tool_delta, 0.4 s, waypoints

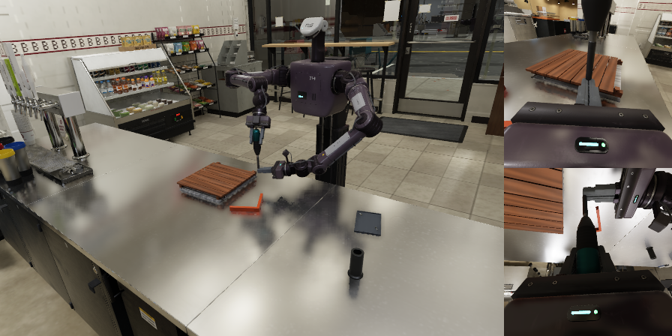R -11 507 1397, -17 82 -55, 95 0 -30, 36. L 1 661 1407, -95 13 29, 30 0 96, 1. Base. Camera 751, -2 42 91, 100 6 0

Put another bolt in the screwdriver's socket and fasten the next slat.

R501500501500500500490 L501500500500501500499 B500500500
